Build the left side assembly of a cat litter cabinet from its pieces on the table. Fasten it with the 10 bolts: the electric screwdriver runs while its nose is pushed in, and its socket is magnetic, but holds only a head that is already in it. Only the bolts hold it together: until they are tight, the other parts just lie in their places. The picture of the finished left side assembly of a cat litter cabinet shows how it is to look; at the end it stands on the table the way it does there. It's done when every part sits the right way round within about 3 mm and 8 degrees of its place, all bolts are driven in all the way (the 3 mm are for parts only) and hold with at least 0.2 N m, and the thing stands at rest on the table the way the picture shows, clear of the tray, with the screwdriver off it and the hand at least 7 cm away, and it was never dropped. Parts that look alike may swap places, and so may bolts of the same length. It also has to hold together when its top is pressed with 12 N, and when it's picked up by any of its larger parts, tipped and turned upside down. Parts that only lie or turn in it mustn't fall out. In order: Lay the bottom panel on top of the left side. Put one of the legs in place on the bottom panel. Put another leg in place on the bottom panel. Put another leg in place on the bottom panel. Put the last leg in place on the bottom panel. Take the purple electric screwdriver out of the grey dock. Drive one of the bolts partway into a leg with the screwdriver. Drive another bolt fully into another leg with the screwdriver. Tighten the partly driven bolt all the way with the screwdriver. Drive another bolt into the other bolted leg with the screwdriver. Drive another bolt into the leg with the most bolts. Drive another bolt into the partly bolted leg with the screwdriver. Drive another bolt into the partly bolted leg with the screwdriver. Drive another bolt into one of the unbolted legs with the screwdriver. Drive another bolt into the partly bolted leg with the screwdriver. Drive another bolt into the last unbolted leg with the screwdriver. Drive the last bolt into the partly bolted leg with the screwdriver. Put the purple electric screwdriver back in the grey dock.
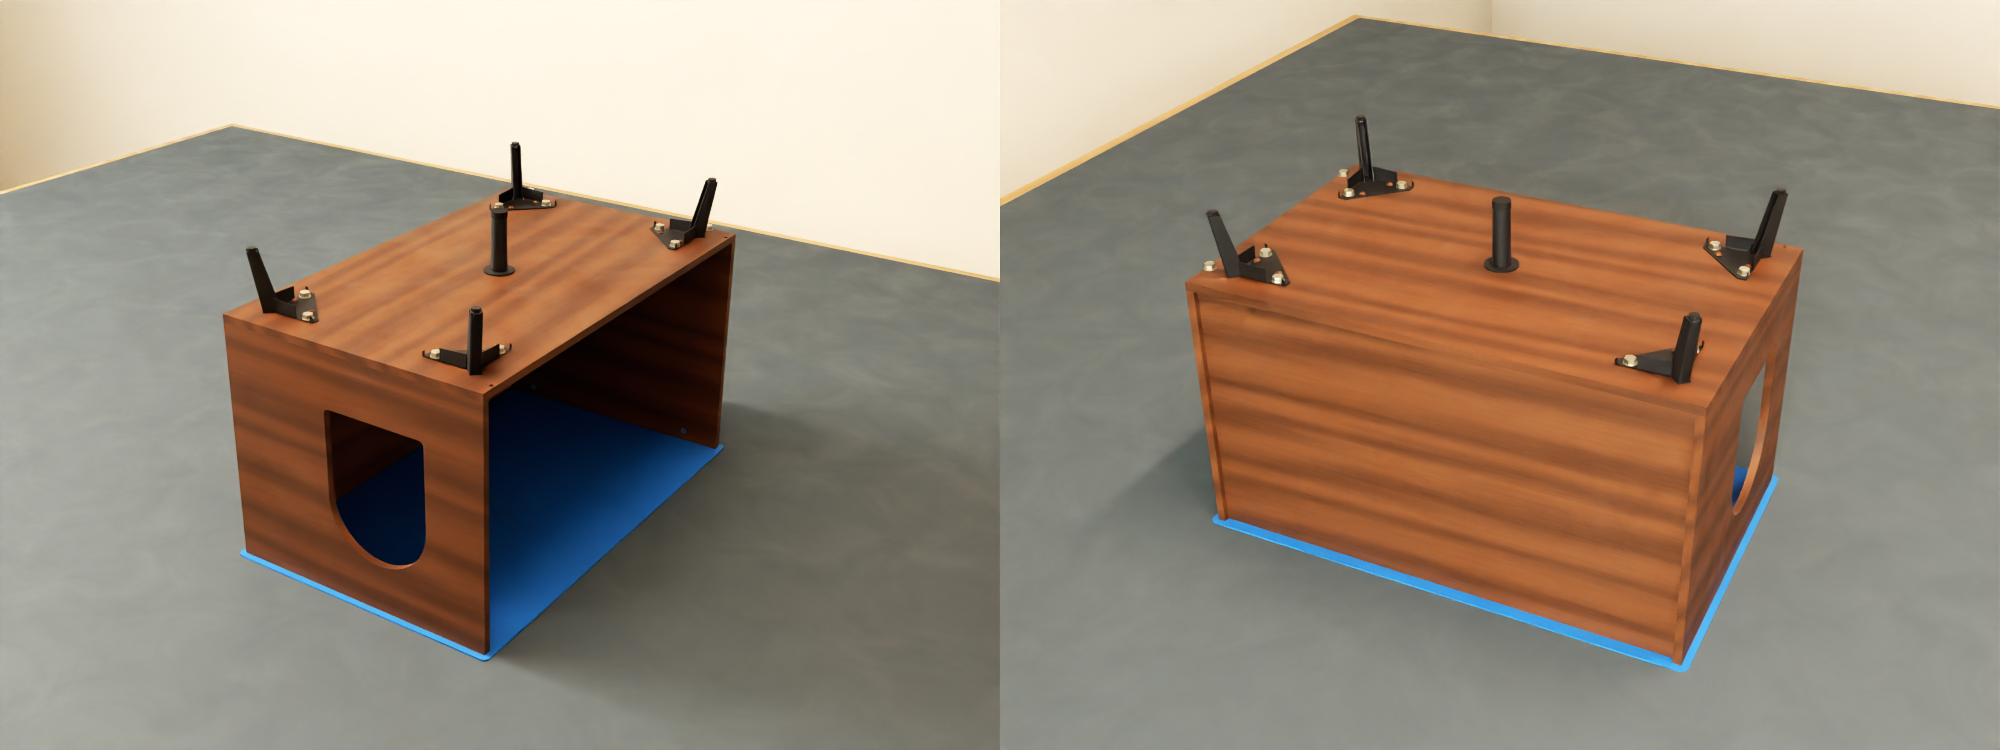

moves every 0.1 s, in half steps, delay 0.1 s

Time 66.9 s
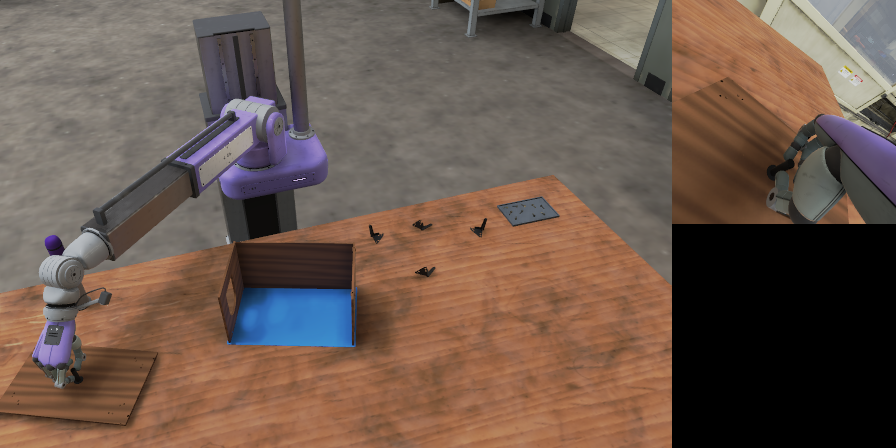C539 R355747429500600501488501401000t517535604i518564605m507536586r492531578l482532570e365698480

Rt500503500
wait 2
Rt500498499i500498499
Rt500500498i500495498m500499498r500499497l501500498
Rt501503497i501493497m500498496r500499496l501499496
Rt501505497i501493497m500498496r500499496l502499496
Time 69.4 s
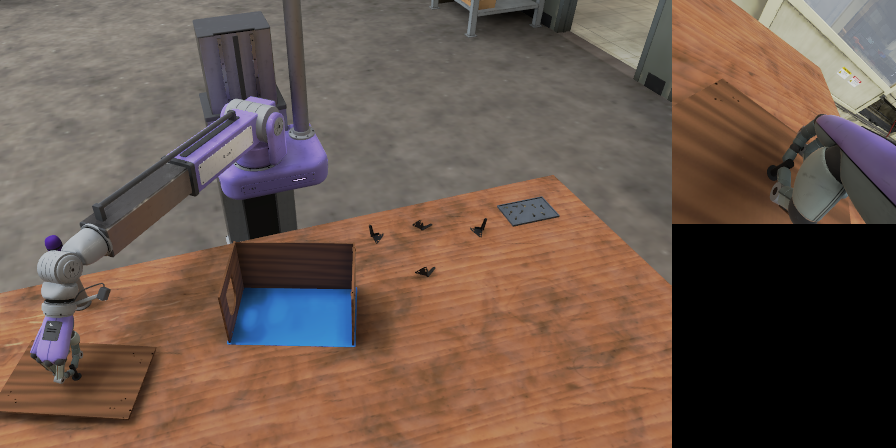C539 R355744429500600501488500401000t517539603i519559604m507533570r492529563l483531556e365695481

hold
hold
hold
hold
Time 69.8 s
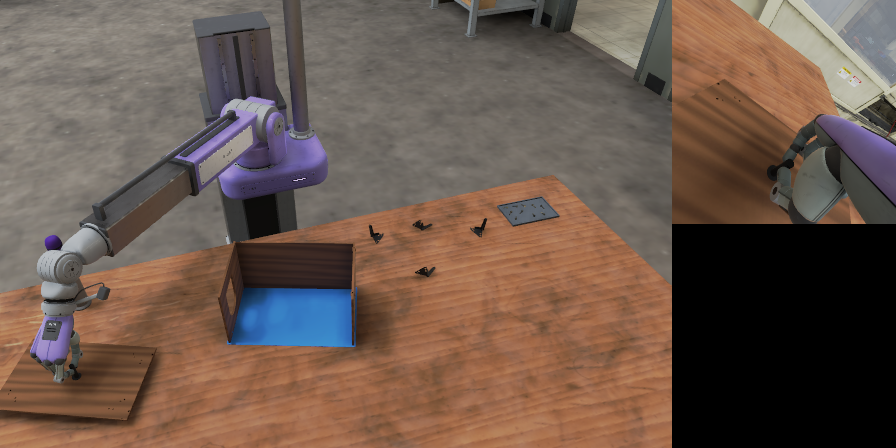C539 R355744429500600501488501401000t517539603i519559604m507533570r492529563l483531556e365695481

hold
hold
hold
hold
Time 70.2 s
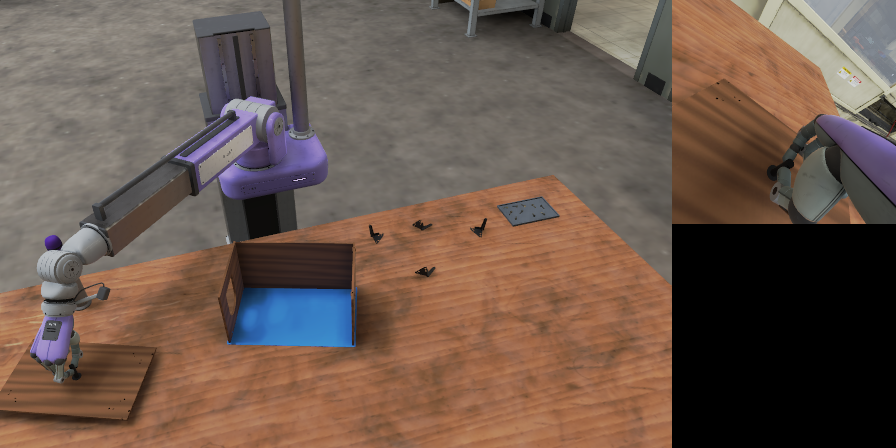C539 R355744429500600501488501401000t517539603i519559604m507533570r492529563l483531556e365695481

hold
hold
hold
hold
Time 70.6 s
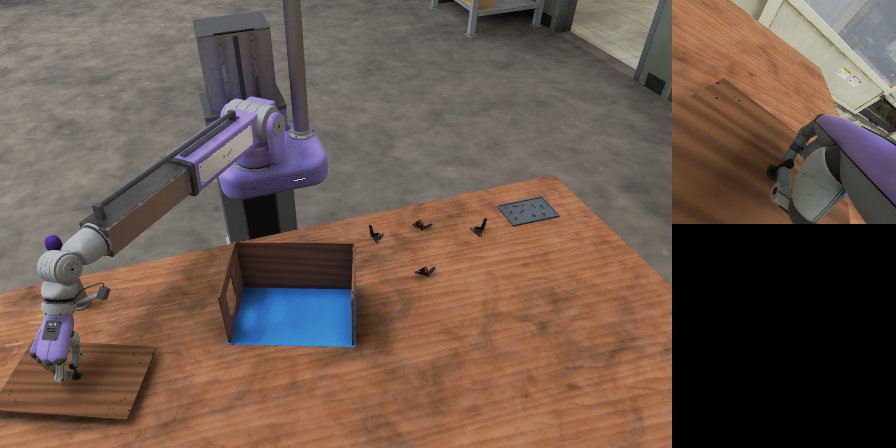C539 R355744429500600501488501401000t517539603i519559604m507533570r492529563l483531556e365695481

hold
hold
hold
hold
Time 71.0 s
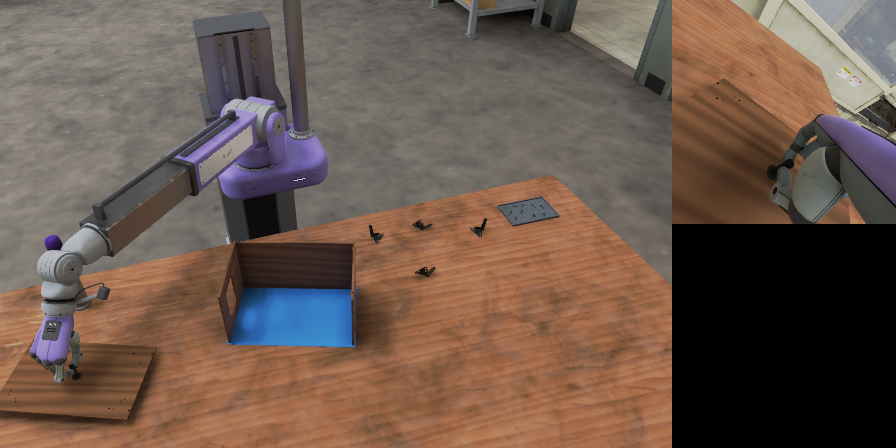C539 R355744429500600501488501401000t517539603i519559604m507533570r492529563l483531556e365695481

hold
hold
hold
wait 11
Rt502506497
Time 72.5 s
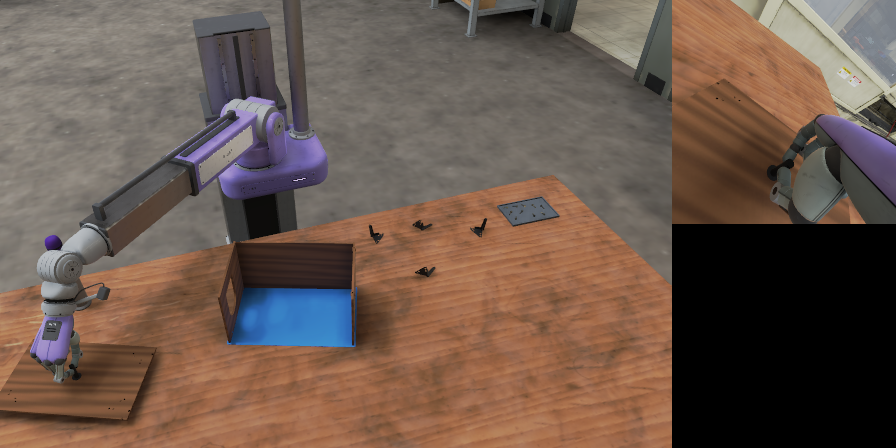C539 R355744429500600501488501401000t517539603i519559604m507533570r492529563l483531556e365695481

hold
hold
Rt501506497
hold
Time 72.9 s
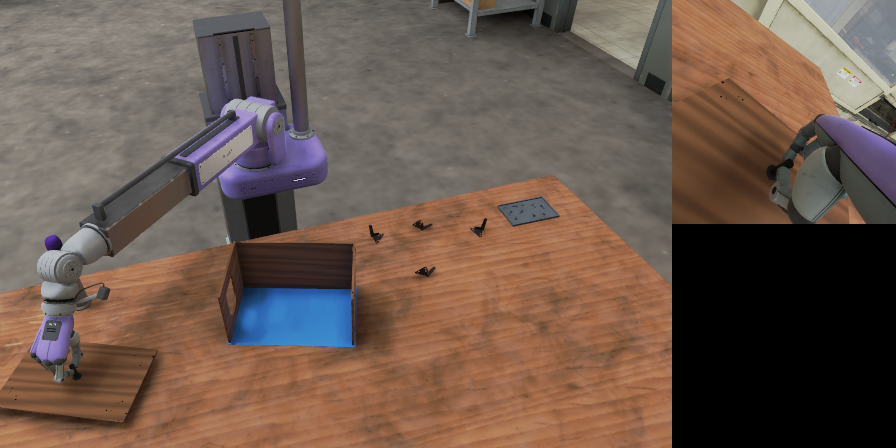C539 R355744429500600501488501401000t518539604i519559604m507533570r492529563l483531556e365695481

hold
hold
hold
hold
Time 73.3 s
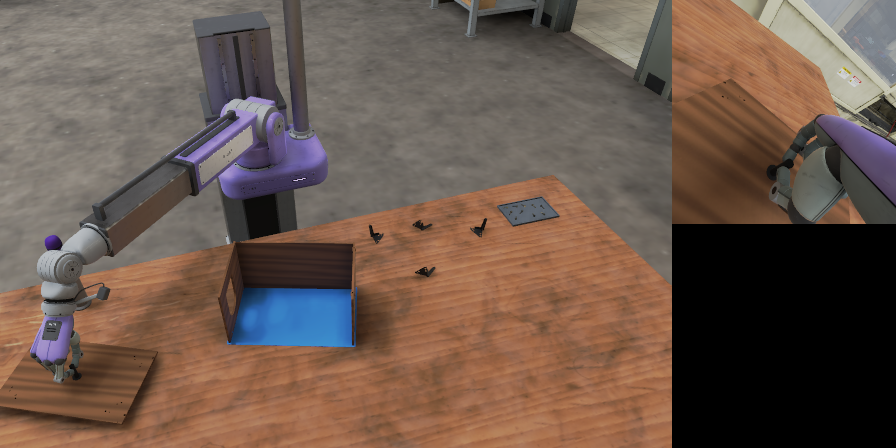C539 R355744429500600501488501401000t518539604i519559604m507533570r492529563l483531556e365695481

hold
hold
hold
hold
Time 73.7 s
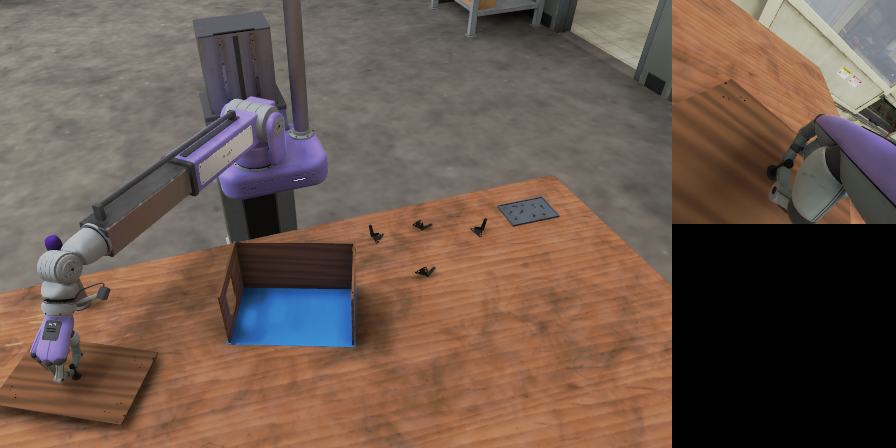C539 R355744429500600501488501401000t518539604i519559604m507533570r492529563l483531556e365695481

hold
R500494502
R502484502
R504470502
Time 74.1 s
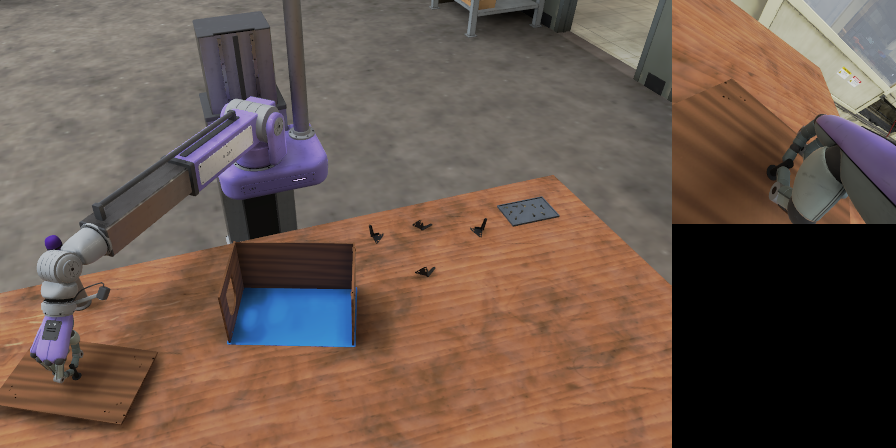C539 R355743429500600501488501401000t518539604i519559604m507533570r492529563l483531556e365694481

R512452501
R522440501
R540432502
R556428505500498498500
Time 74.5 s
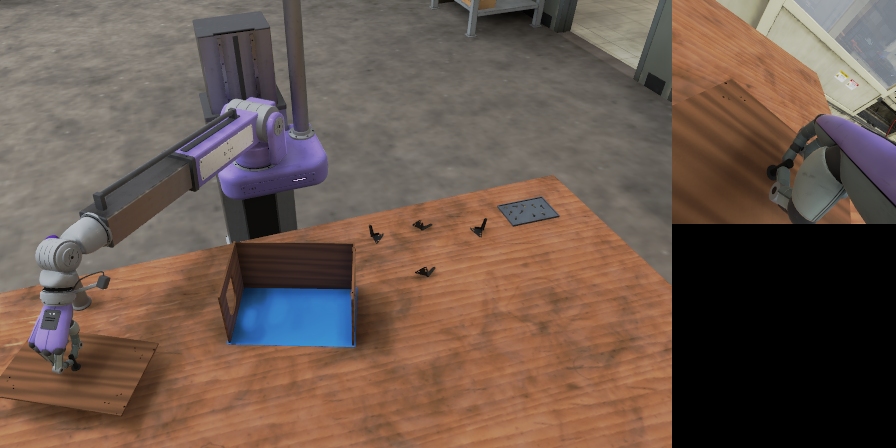C539 R359732429500600501488500401000t518539604i519559604m507533570r492529563l483531556e369685481

R573426508500496498500
R581428512
R587430513498498498500
R589434511
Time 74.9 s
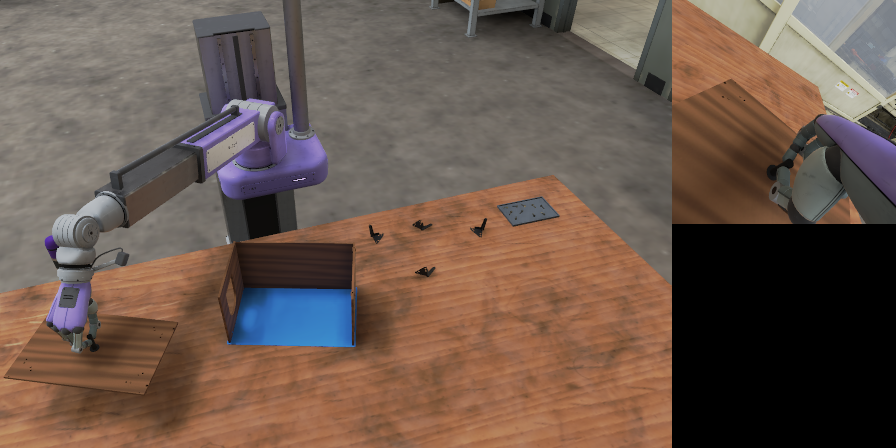C539 R375718431501600500490500401000t518539604i519559604m507533570r492529563l483531556e382673483

R595436509
R596444505t500506497
R600452503500504500500
R604462502498504500500
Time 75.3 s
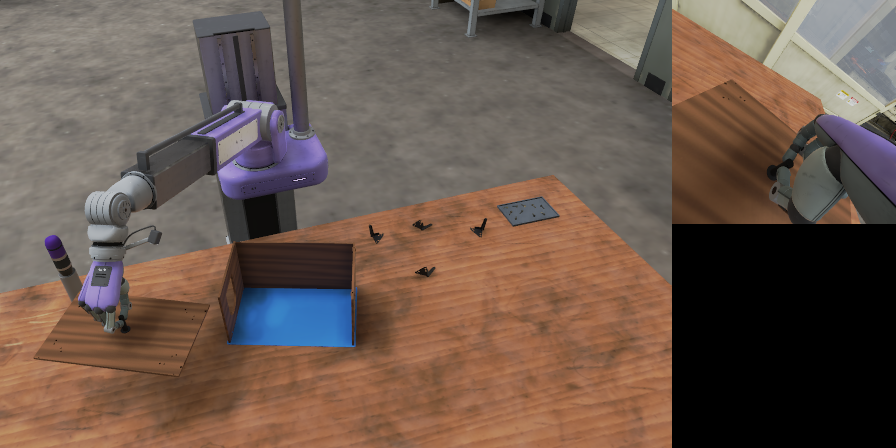C539 R395707432501600499489500401000t518539604i519559604m507533570r492529563l483531556e400664485

R608472506498504500500
R607480512500504500500
R605486524502502500500
R602494538
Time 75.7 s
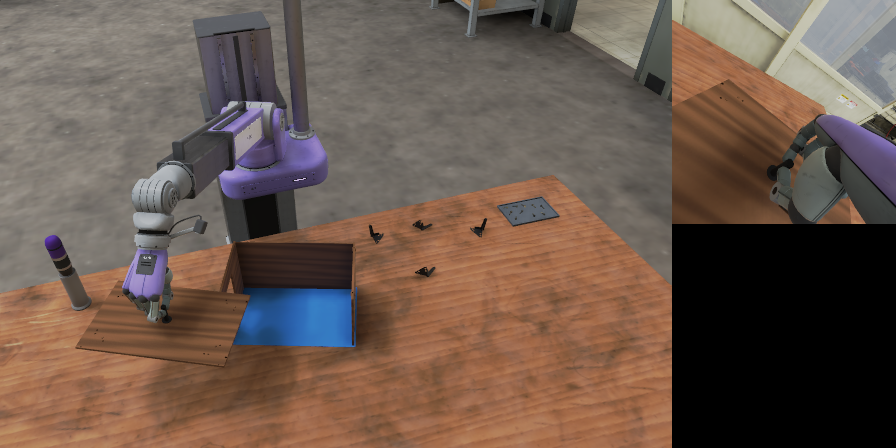C539 R418702434500600499486499401000t517539604i519559604m507533570r492529563l483531556e420660487

R599498553502498500500
R595500561502496500500
R590500565504496498500
R586500567506496498500
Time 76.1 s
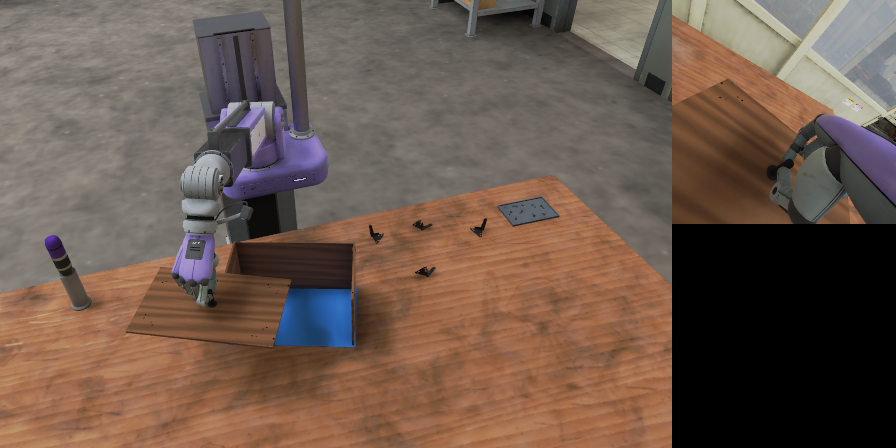C539 R438703446500600501488500401000t517539604i519559604m507533570r492529563l483531556e436661498

R582498572504496498500
R580496576502496498500
R576492574
R570490572502498498500
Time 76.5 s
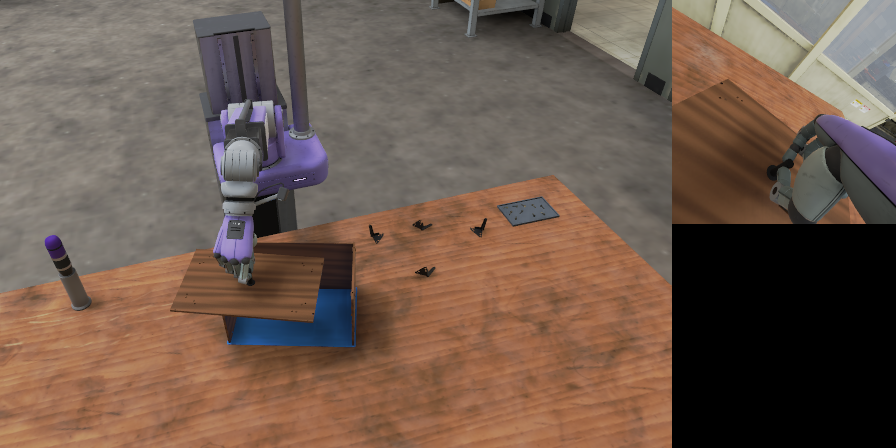C539 R455703461500600502490502401000t517539604i519559604m507533570r492529563l483531556e450661512

R562490567500498498500
R553494559
R543498548500498496500
R532502536
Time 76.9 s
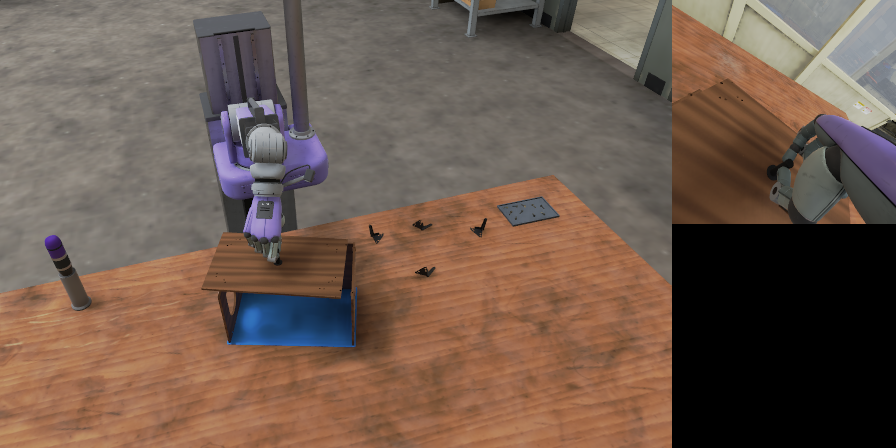C539 R466702473501600501491501400000t517539604i519559604m507533570r492529563l483531556e458661524

R519510521
R511518511
R504520504
R500516502
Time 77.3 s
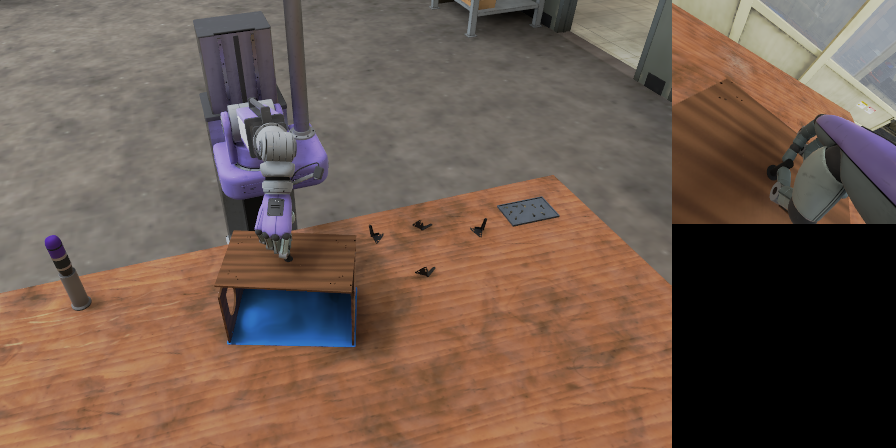C539 R470705476502600501491501400000t517539604i519559604m507533570r492529563l483531556e461664527

R498508500
R498502500
hold
hold
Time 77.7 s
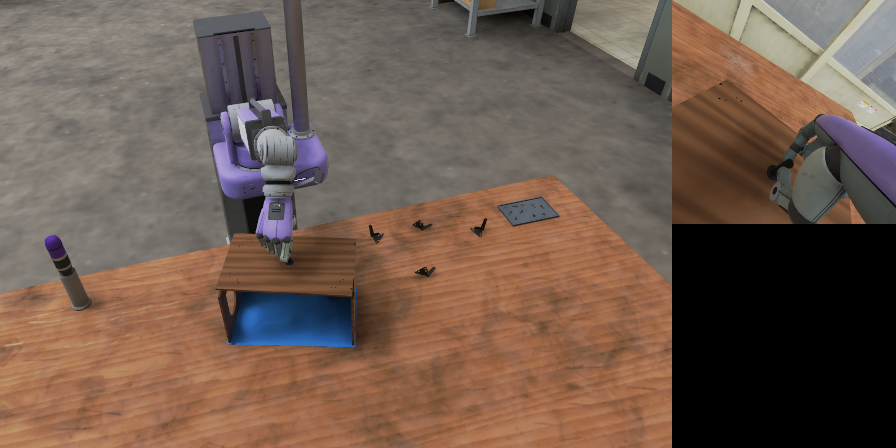C539 R470707476502600501491502400000t517539604i519559604m507533570r492529563l483531556e461665526

hold
R498498500498500500500
hold
hold
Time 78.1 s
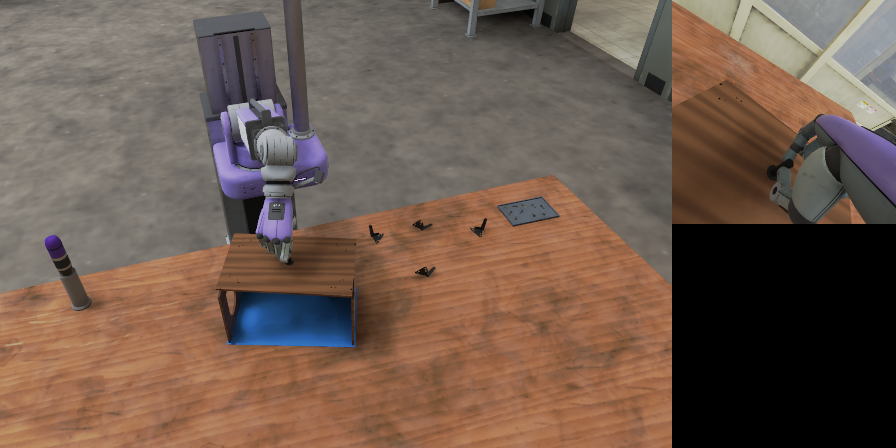C539 R470707476502600501491501400000t517539604i519559604m507533570r492529563l483531556e461666527

R498496502
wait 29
Rt502506496
R498502500500498500500
R498506498
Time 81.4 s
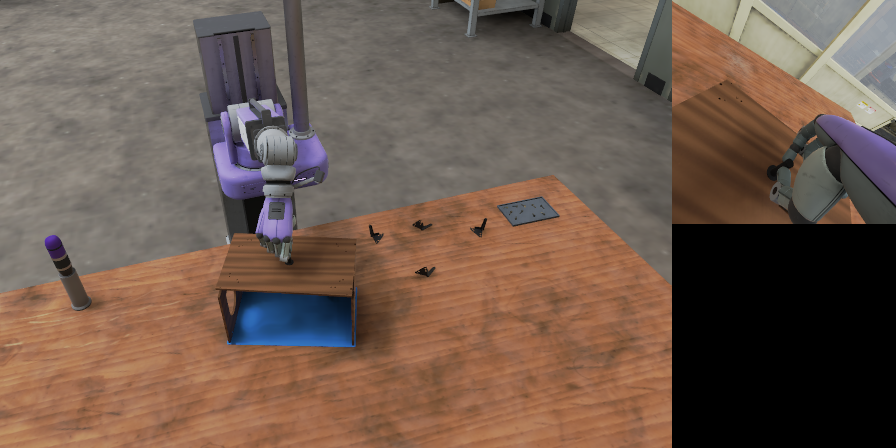C539 R470707476502600501491501400000t518539604i519559604m507533570r492529563l483531556e460666527

R498506498500496498500
R498506500t500506497
R498506502500496498500
R498506502
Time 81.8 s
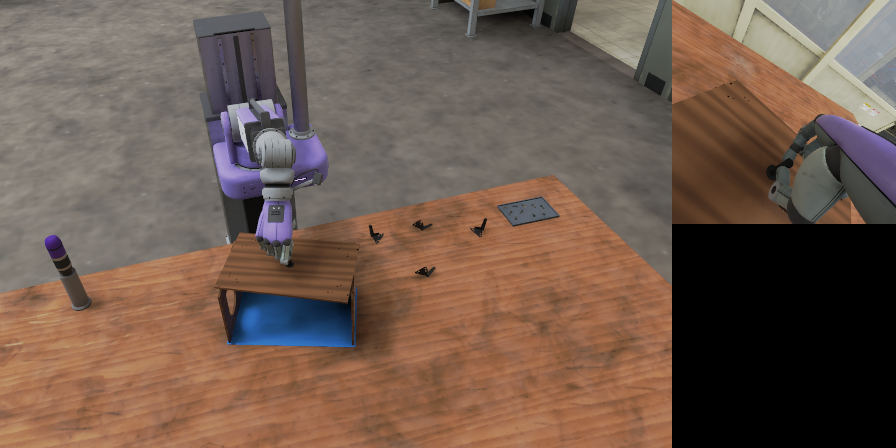C539 R469709476503600501494501400000t518539603i519559604m507533570r492529563l483531556e459667527

R498504500
R500502500
R500502500
hold
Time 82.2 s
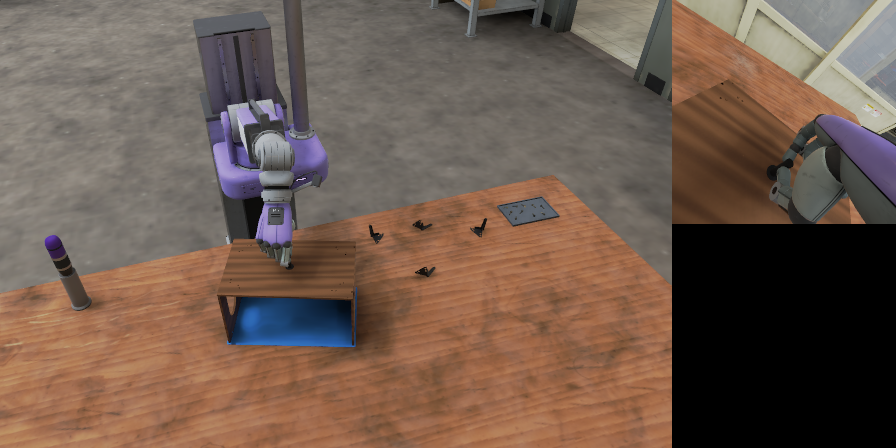C539 R470710476503600501495501400000t518539604i519559604m507533570r492529563l483531556e459668526

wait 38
R500498502
R500496502
R500494502
R498494502498498500500
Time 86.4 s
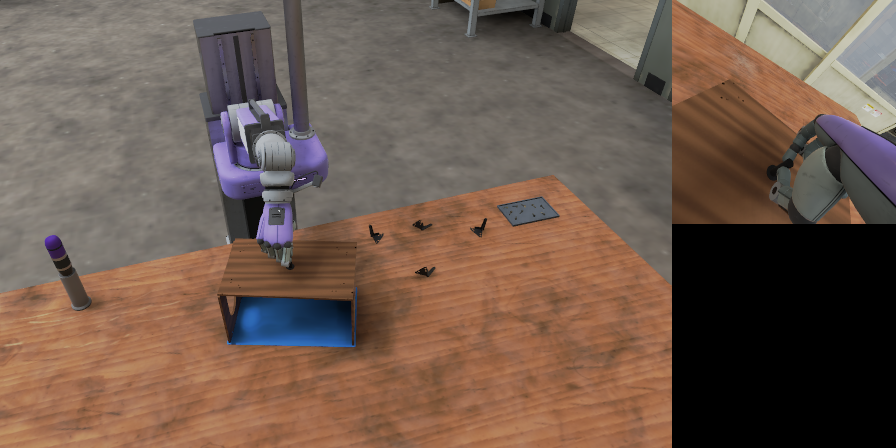C539 R470710476503600501495501400000t518539604i519559604m507533570r492529563l483531556e459668527

R498494502498496500500
R498496502500496500500
hold
R498500502
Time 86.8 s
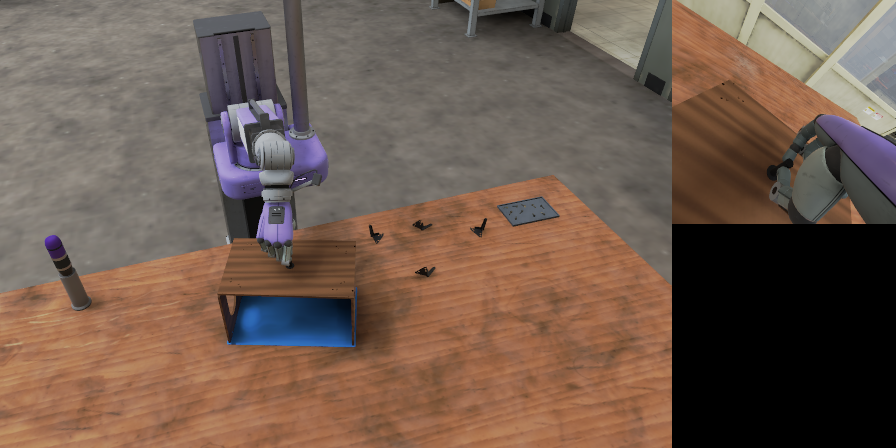C539 R470709476503600500497501400000t518539604i519559604m507533570r492529563l483531556e459668527

hold
R498502500
hold
hold
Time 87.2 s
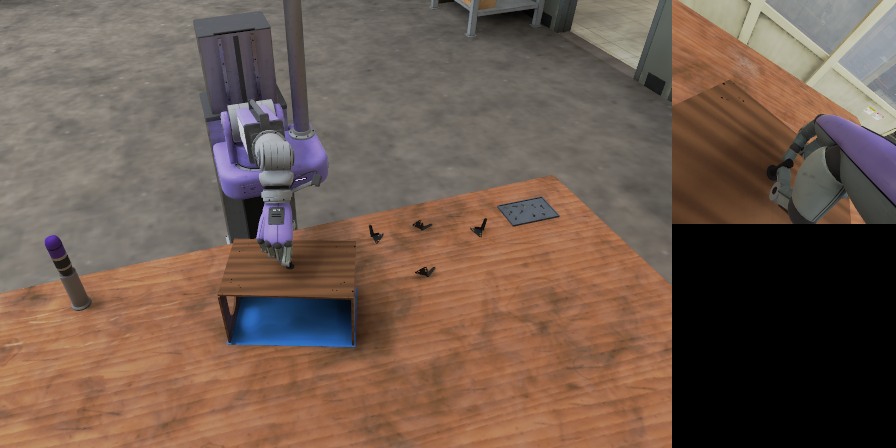C539 R470710476503600500497501400000t518538604i519560604m507533570r492529563l483531556e459668527

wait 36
Rt500503498i500497498
Rt500501500i500499500
R500498502t500499500i500501500
hold
Rt500499500i500501500
Rt500498501i500501500
Rt500495500i499504501
Rt500491501i499508501m500501507r500500503l500500506
Rt500492501m500501511r499501510l500500509
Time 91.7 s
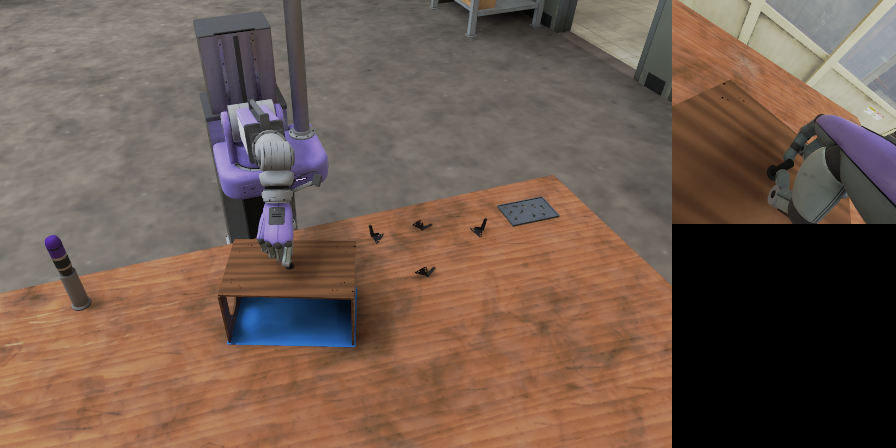C539 R470710476503600501497501400001t518533604i518564605m507533571r492529564l483531557e459668527

R498498500t500494501i499504500m500502508r499501508l500499508
Rt500498499i500501500m499503509l499501505
Rt500499499m499502507r500501503l499501504
Rr500501503l500502504
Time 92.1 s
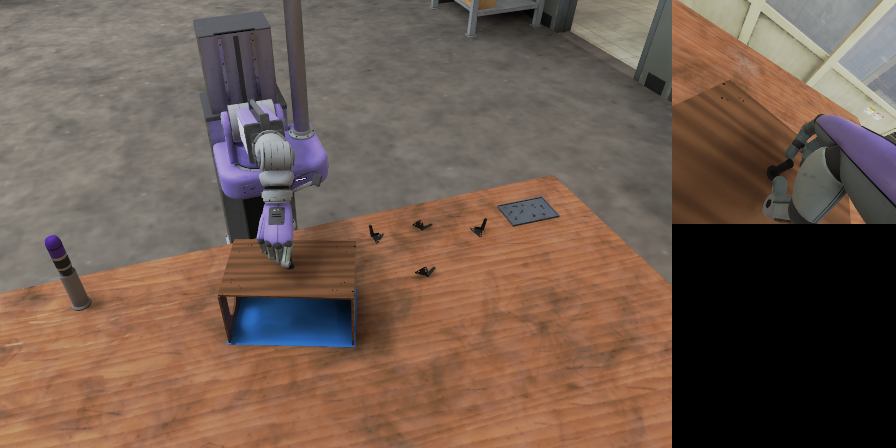C539 R470710476503600501497501400009t518528604i518569605m506535583r491530572l482531566e459668527

Rm500501503r500501503l500501502
Rm500501502r500501503l500501502
Rr500501503l500500502
Rr500500503l500500503
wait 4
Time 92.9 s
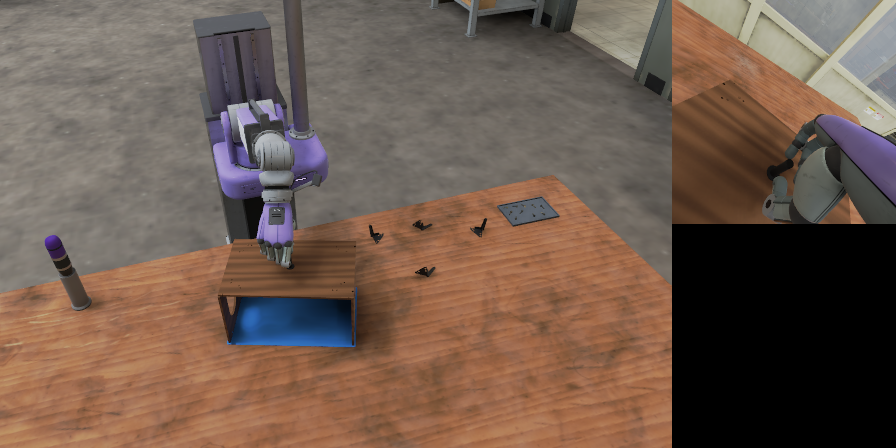C539 R470710476503600500497501400010t518527604i518569606m506536587r492531578l482532571e459668527

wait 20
R498492500
R498482500
R498470500
R498462500
R498462502
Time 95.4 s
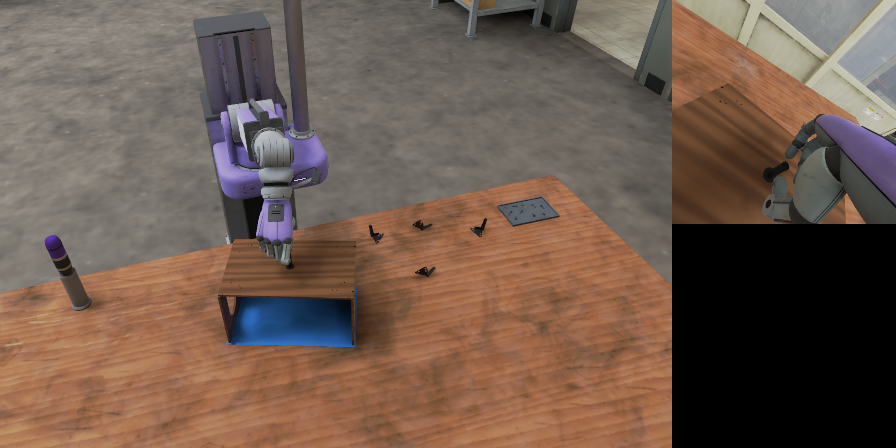C539 R470706476503600500497500400010t518527604i518569606m506536587r492531578l482532571e459664526

R500468504
R500478502
hold
hold
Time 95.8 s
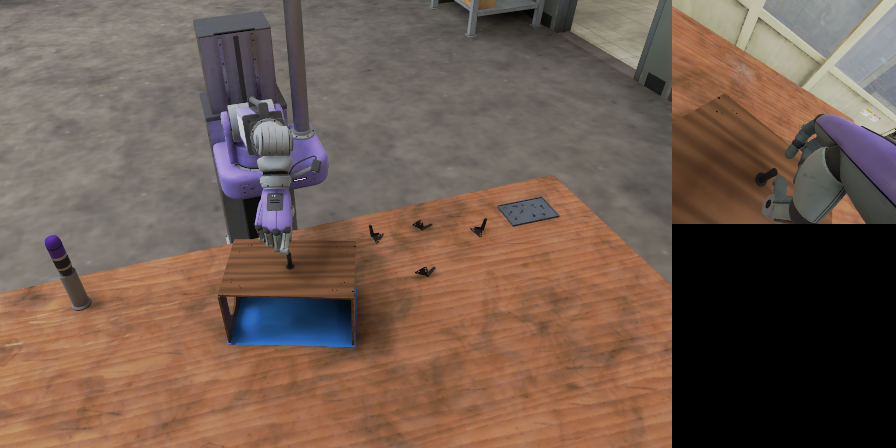C539 R470700476503600500497501400010t518527604i518569606m506536587r492531578l482532571e459660526

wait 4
R498498502
Rt500499501i500501502
Rt500494507i498508509
Rt502482515i497521514
Rt500471516i498528511
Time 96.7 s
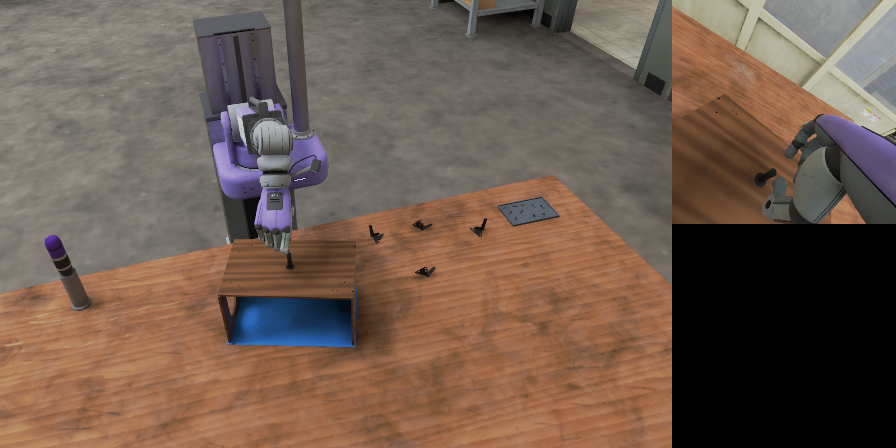C539 R470700476503600501497501400016t518524608i517573611m506536587r492531578l482532571e459660526

Rt499471511i500524505
Rt497479504
Ri501507499
Ri500503499
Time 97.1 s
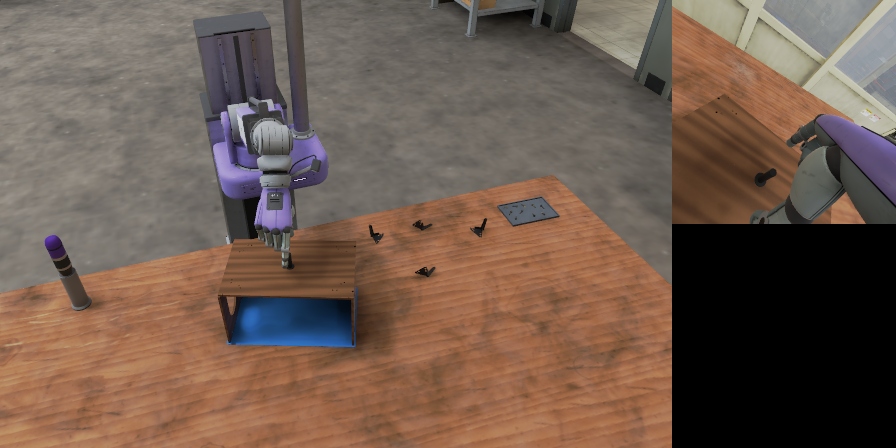C539 R470700476503600500497501400061t517493622i516601619m506536587r492531578l482532571e459660526

Rt499498499
Rt499499500
hold
hold
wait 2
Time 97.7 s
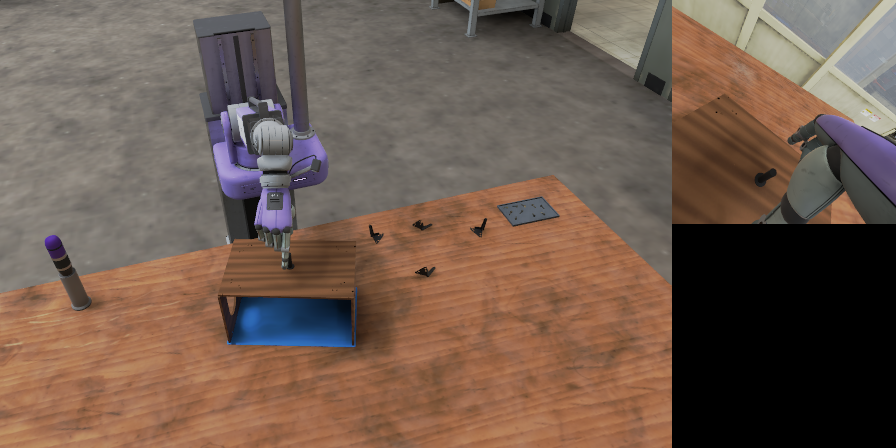C539 R470700476503600500497501400065t515490622i516603619m506536587r492531578l482532571e459660526

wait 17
R500496500t500503500i500498501
R500486502t500506501i500495502r500500499
R504480504t500517502i500485503m500499496r500499496l501499497
R515484509500502500500t501532501i501471504m500498496l501499496
R527492513500504500500t501532499i501471502m500498496r500499496l502499496
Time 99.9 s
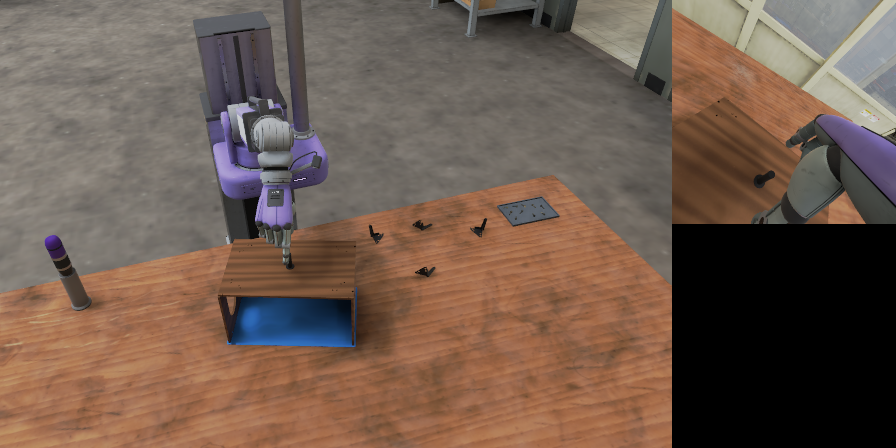C539 R471697477503600500496501400041t515505624i516588622m506536584r492531575l482532569e461658527

R541500520500506500500t503539489i503461496m500498496r500499496l502499496
R555508523500508502500t502527490i502472495m500498496r500499496l502500496
R568516528500508502500t499486500i498514500m500500499r500500499l501500499
R578520534500510502500t498470505i497519503m500503506r499502505l499502506
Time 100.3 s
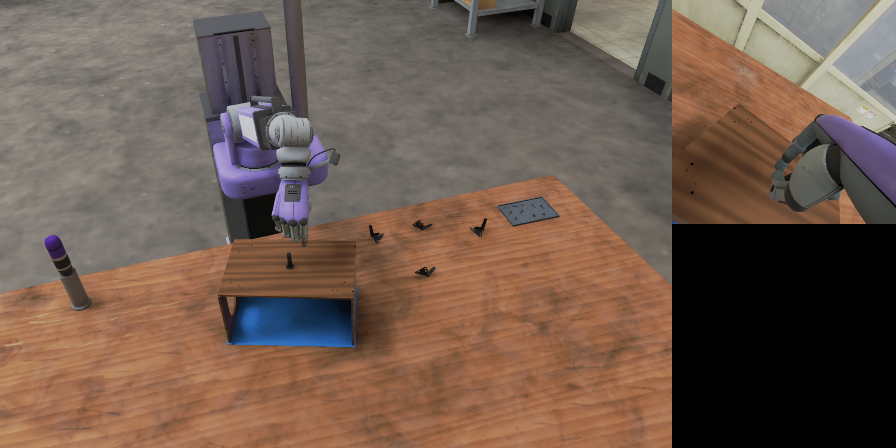C539 R482699481502600500491500400000t517538617i518556620m506533580r492530572l484531564e471659531

R586522537500512500500t498474505m500503507
R590522537502510500500t499493501i499500500
R584520535502510500500t500505500i500495500r500500501
R574516532500510502500t500510500i500495500l500500501
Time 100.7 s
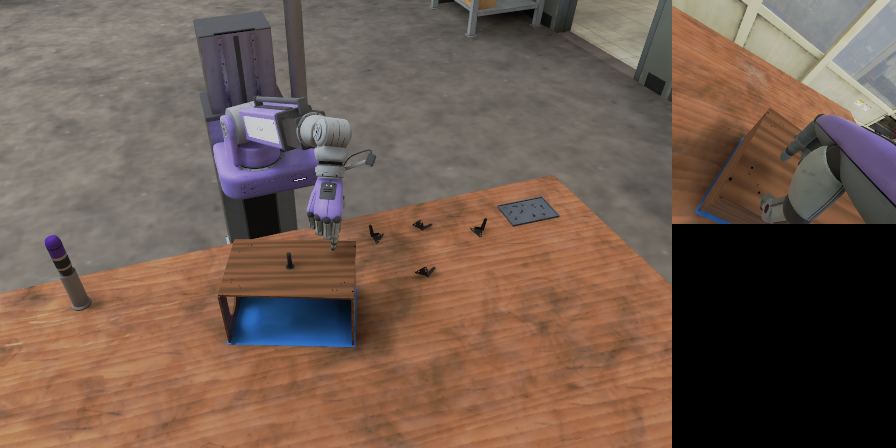C539 R501704489501600500483501401023t515516622i515572623m506536587r491532578l482532570e488663537

R560514527500508502500t500511500i500496500
R549514523500506500500t500507500
R535516518500506500500t501510497i502486497m500499498r500499498l500500499
R519520511t502523491i504472492m500498496r500499496l501499497
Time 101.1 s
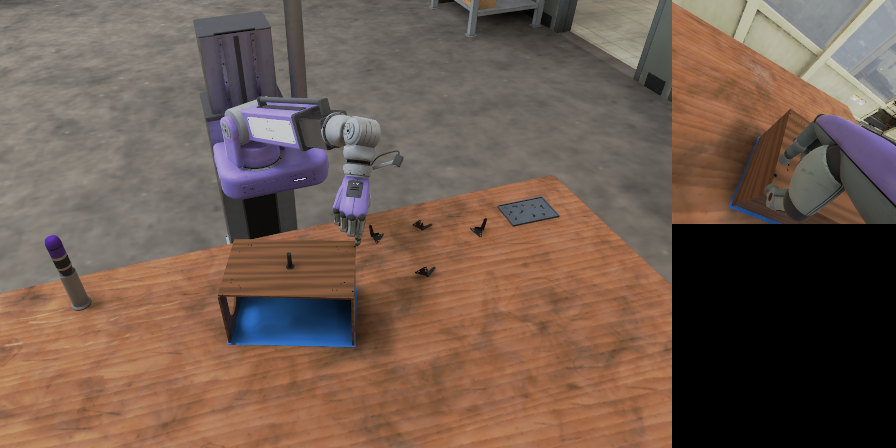C539 R512707494499600500478500403010t515526622i516566623m506536587r491531578l482532570e499666541

R504524504t503530487i506467487m500498496l502499496
R496524502502500498500t502522490i504477490m500498496r500499496l502499496
R492520502t499490505i497517504m500502503r500501503l500501502
R492512502t499488505i497518504r500501503
